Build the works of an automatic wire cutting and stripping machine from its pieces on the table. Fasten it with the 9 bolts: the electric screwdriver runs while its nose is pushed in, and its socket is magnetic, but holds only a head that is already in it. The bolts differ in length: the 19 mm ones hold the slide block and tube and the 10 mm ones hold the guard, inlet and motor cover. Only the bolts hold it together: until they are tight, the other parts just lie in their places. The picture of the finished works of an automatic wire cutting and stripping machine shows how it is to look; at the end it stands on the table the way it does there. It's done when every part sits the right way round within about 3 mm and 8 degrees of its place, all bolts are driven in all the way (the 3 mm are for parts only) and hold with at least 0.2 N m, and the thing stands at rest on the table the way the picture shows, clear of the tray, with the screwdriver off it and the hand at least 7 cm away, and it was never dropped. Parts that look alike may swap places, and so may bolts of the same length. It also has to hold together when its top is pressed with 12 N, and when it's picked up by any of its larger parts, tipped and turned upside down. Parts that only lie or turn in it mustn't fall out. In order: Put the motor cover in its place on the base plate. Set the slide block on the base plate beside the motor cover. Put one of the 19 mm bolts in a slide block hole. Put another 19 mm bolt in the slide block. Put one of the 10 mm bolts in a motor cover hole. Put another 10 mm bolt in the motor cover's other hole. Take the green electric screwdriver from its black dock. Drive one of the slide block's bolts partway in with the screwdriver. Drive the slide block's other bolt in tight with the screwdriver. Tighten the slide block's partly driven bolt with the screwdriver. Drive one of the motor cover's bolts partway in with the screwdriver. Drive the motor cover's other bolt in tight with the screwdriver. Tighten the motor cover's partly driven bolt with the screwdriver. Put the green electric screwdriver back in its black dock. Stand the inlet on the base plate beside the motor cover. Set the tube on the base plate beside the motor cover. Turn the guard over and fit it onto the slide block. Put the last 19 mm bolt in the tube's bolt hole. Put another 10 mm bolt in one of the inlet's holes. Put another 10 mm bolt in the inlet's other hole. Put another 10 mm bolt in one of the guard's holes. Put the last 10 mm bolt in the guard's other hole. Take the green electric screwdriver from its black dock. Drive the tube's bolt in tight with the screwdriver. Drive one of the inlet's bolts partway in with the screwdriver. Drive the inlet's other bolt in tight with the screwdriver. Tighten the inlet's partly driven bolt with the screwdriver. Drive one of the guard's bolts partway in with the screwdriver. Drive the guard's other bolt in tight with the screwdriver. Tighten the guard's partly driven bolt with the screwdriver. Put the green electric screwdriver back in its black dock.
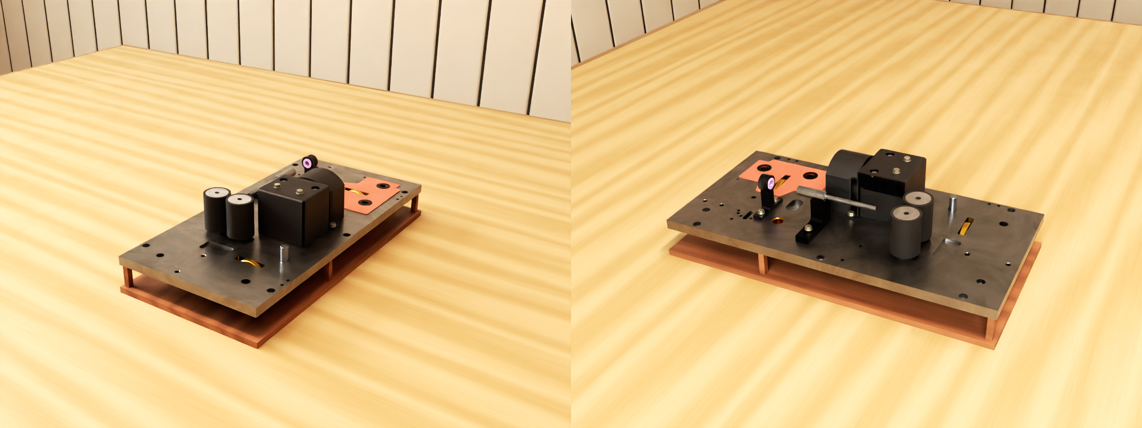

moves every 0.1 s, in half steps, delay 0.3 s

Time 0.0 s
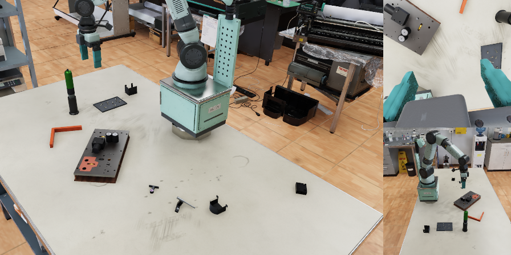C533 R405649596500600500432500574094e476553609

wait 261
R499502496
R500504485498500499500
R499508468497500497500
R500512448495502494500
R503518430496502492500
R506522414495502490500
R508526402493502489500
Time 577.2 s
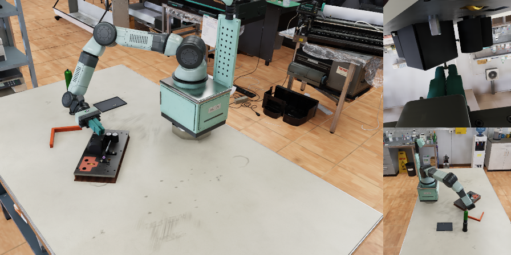C533 R419707555567521429573500568006e417628625

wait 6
R500504500
hold
R500500500500500500500
hold
hold
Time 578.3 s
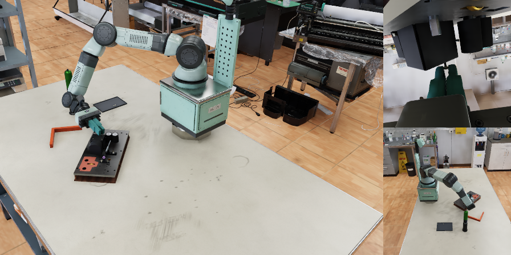C533 R419707555567520429573500568006e417628625

hold
hold
hold
hold
hold
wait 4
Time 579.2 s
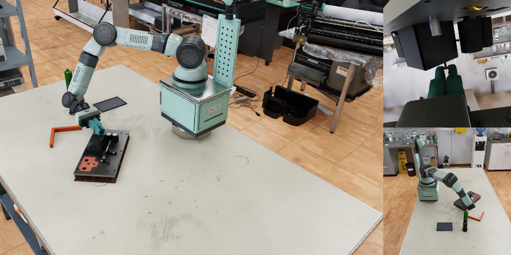C533 R419707555567520429573500568006e417628625

hold
hold
hold
R500502500
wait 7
R500504500
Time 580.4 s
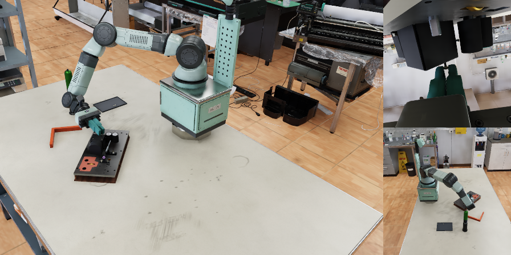C533 R419707555567520429573500569006e417628625

hold
R500500500500500500500
hold
hold
hold
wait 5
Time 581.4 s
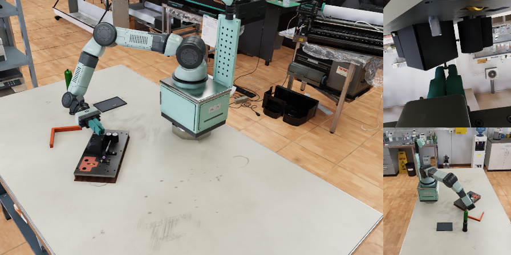C533 R419707555567520429573500569006e417628625

hold
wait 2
R501500498502500501500
hold
hold
R498502499
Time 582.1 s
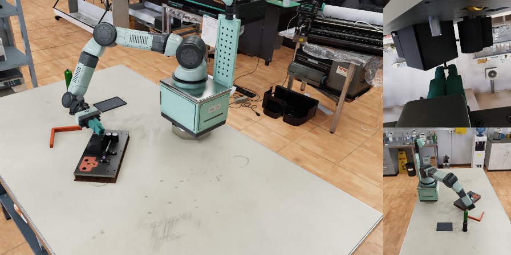C533 R419707555567520429573500569006e417628625

hold
R500502500
hold
hold
hold
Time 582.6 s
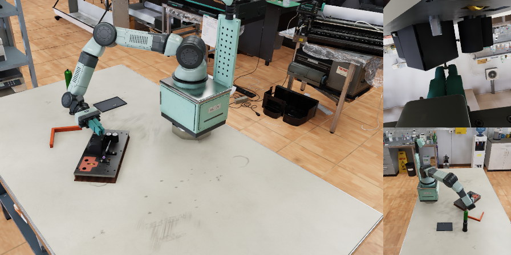C533 R419707555567520429573500569006e417628625

R500502500
hold
hold
hold
hold
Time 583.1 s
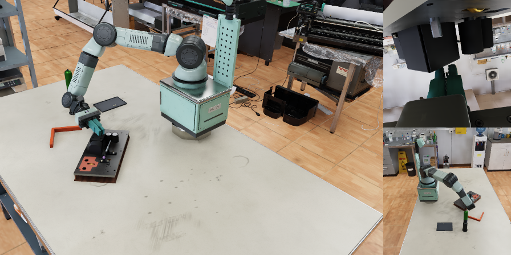C533 R419708555567521429573500569006e417628625

R500502500
hold
R500504500
R502506501
R502506501
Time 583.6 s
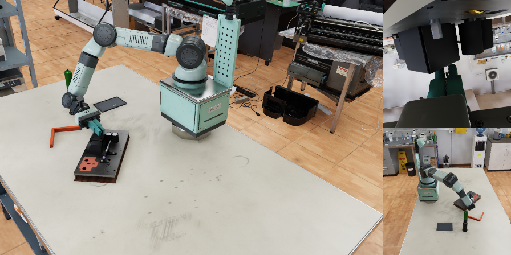C533 R419708555567521429573500569006e417628625

hold
hold
hold
hold
hold
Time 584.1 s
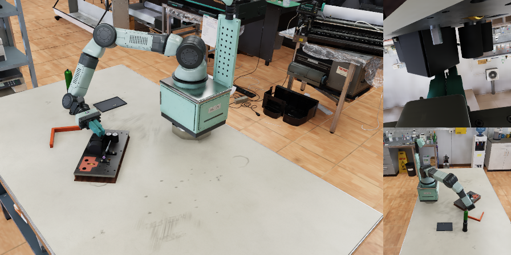C533 R419709555567521429573500569006e417629625

hold
hold
hold
hold
hold
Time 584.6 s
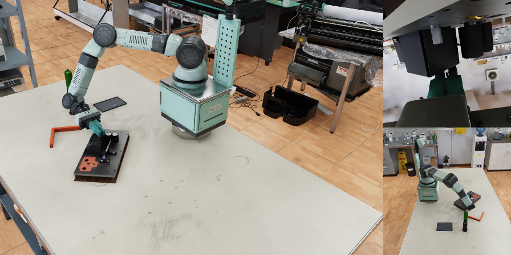C533 R419709555567521429573500569006e417629624

R499500502
hold
hold
R499504502
hold
